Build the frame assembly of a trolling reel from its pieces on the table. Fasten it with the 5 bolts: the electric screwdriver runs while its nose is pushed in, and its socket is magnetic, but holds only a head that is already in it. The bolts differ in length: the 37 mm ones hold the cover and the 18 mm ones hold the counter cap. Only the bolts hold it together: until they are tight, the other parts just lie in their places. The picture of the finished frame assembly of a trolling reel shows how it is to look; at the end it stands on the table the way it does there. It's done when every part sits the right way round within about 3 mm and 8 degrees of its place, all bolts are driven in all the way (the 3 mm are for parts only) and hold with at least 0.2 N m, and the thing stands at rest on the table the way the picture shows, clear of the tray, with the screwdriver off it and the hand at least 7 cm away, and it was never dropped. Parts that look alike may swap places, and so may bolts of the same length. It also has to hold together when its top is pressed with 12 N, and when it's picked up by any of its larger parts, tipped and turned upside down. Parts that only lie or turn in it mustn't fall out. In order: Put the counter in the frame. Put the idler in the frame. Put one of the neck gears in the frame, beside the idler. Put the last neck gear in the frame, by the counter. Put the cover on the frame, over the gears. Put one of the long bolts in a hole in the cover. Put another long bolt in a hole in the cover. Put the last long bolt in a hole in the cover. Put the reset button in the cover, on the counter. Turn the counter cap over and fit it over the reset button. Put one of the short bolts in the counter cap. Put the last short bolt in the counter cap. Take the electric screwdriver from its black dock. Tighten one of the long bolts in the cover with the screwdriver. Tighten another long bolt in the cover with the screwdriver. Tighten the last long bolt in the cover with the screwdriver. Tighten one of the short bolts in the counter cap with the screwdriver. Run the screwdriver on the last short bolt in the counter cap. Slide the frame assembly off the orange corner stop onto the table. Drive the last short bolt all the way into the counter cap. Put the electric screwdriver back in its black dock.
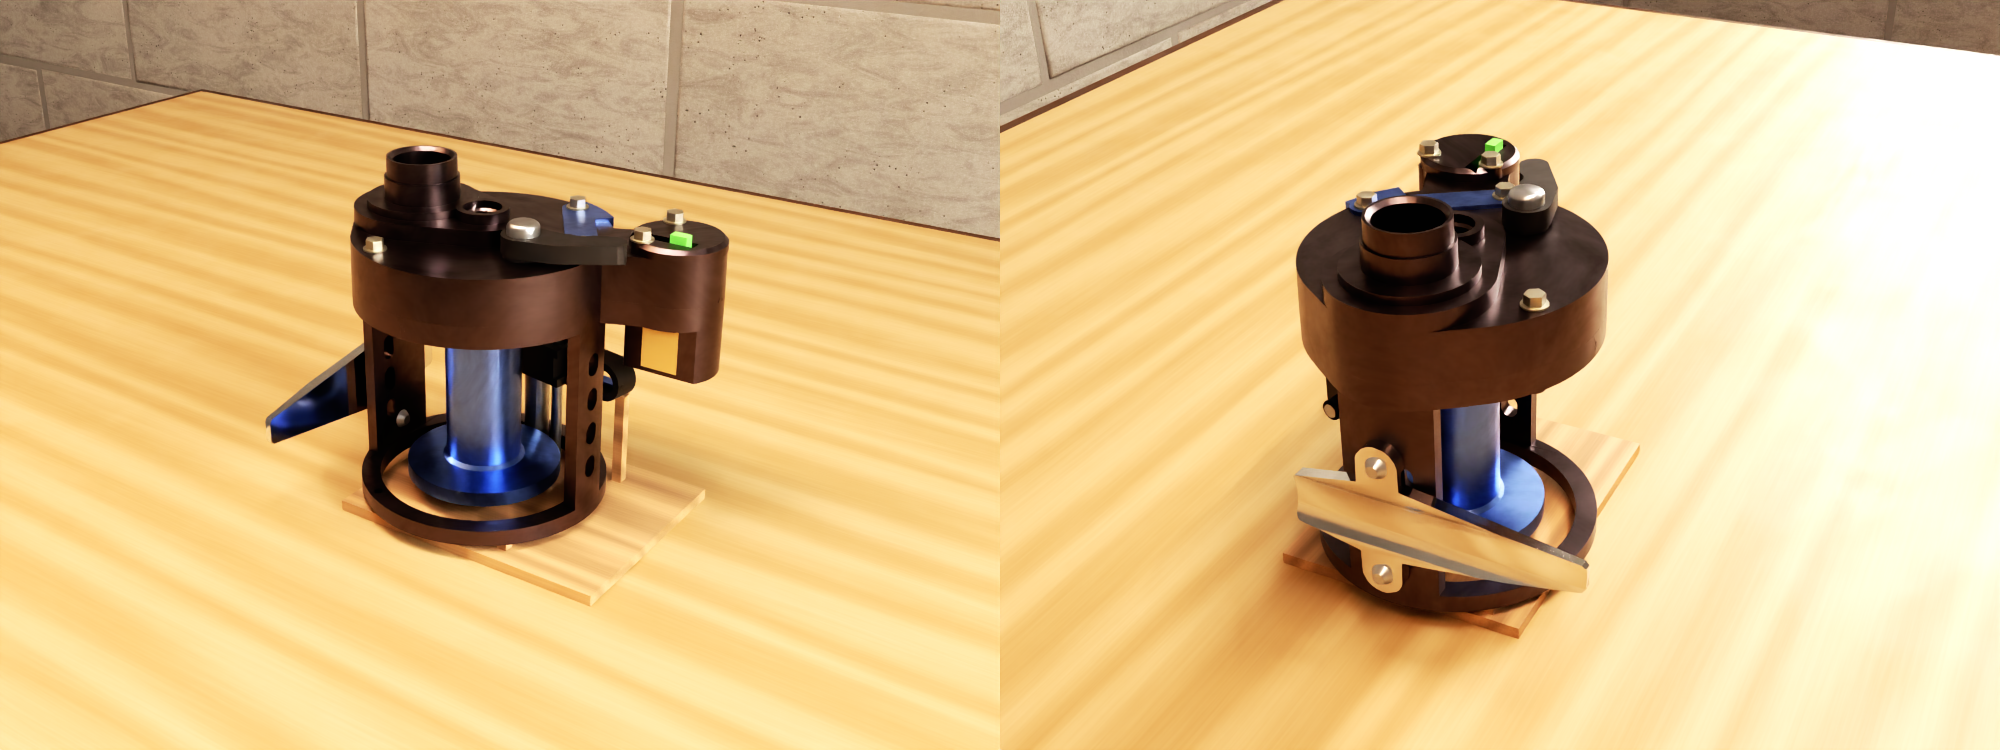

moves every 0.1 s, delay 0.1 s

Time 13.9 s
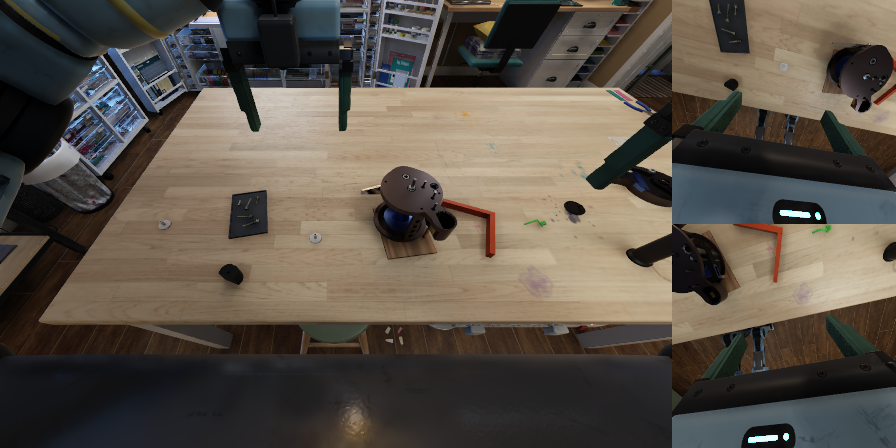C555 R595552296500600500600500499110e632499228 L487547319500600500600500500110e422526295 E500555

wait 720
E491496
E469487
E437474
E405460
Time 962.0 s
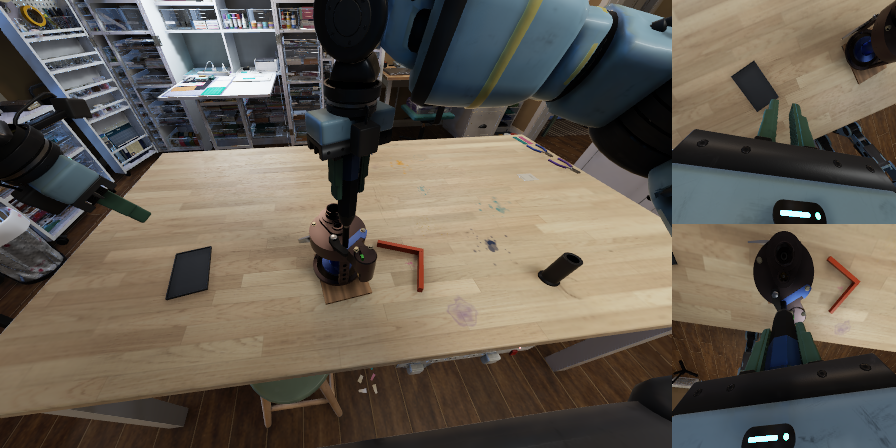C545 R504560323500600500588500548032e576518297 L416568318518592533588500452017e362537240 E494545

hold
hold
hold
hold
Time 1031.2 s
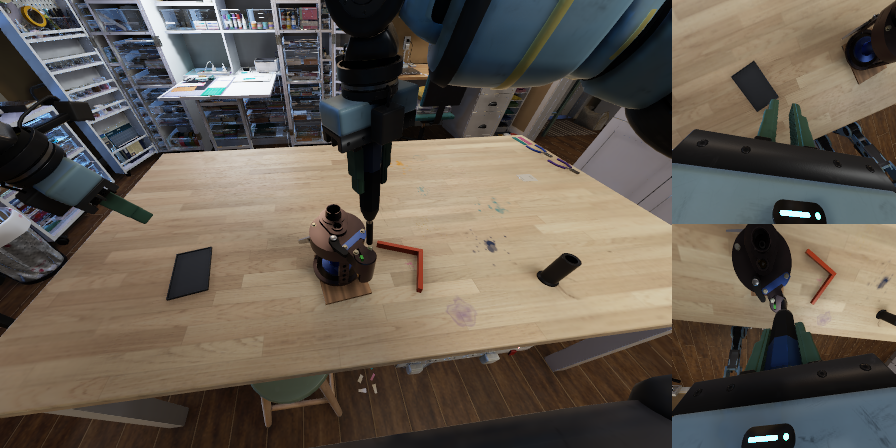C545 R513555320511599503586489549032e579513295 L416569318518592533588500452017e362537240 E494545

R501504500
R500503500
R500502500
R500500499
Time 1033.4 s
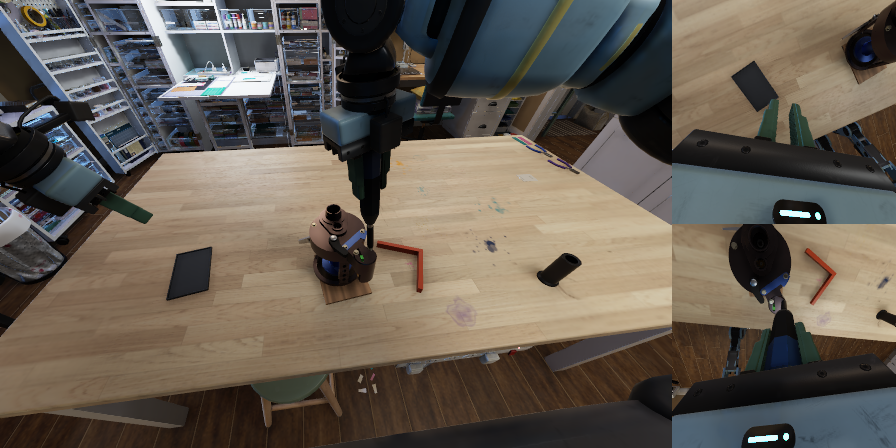C545 R513557320512599503586488549032e579515295 L415569318518593533588500452017e362537240 E494545

hold
R501501500
R501501500
R501501500
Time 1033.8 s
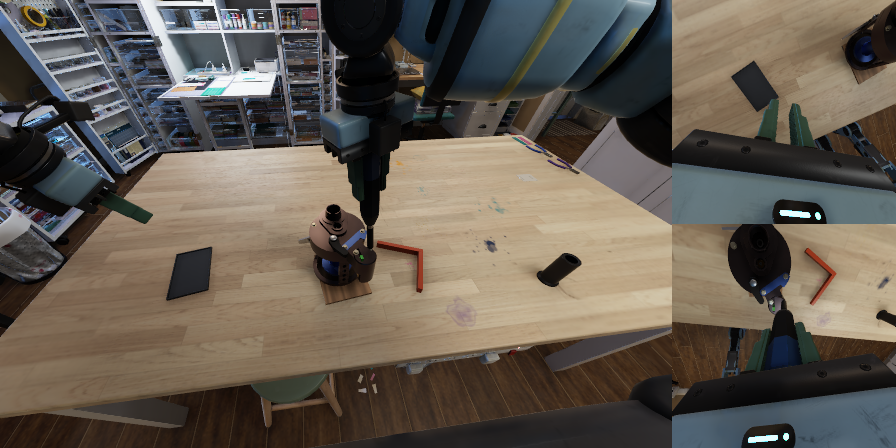C545 R513558320512599503586488549032e579515295 L416569318518592533588500452017e362537240 E494545

R500502500
R500503500
hold
R501502501499500501500
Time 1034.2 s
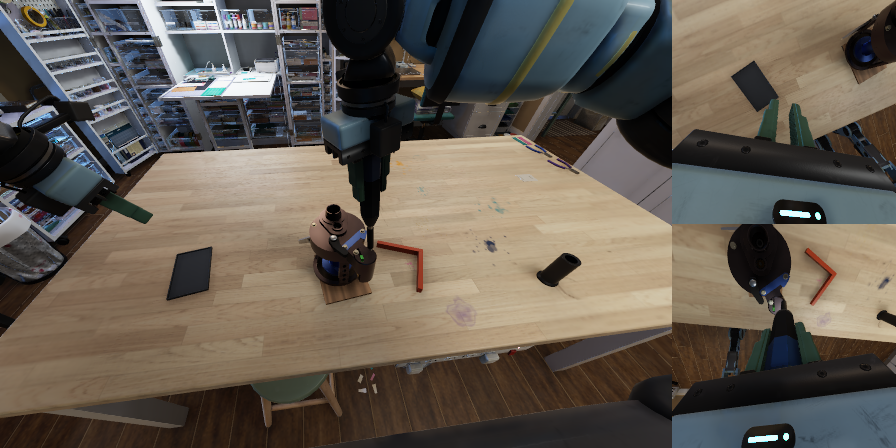C545 R513558320512599503586488549032e579515296 L416569318518592533588500452017e362537240 E494545

R503500501499500502500
R504500501499500503500
R504500501499500503500
R504500501499500503500
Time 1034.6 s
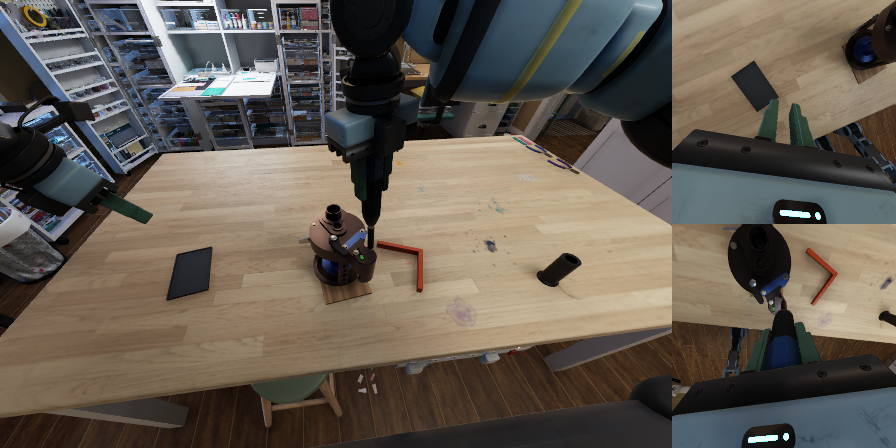C545 R514558321509600502587491549032e582516295 L416569318518592533588500452017e362537240 E494545

R504501501499500503500
R504501502498500503500
R504500502498500503500
R505500502499500504500
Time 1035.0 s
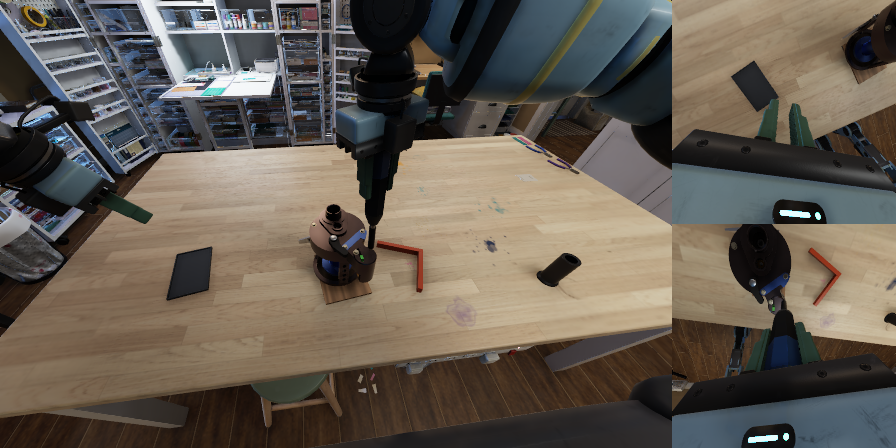C545 R516558321505600500587496549032e585518295 L415569318518592533588500452017e362537240 E494545

R505500502499500503500
R503501501499500502500
hold
R500502500
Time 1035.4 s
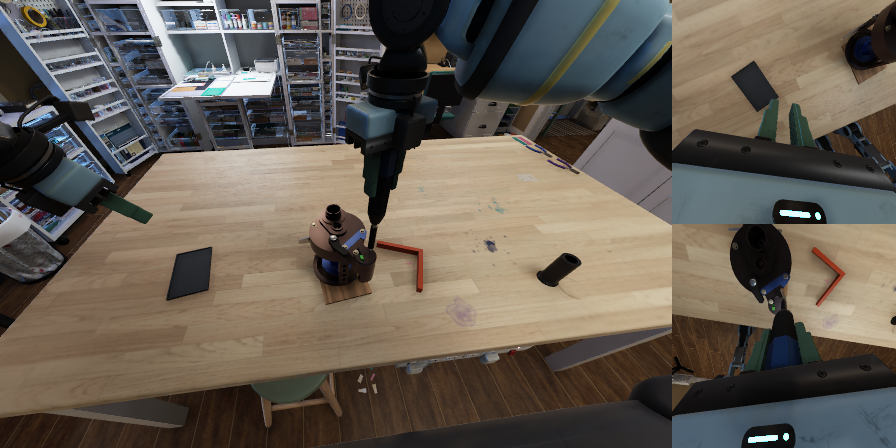C545 R518558322500600498587500549032e587519295 L415569318518592533588500452017e362537240 E494545

hold
R500503500
hold
R500503500
hold
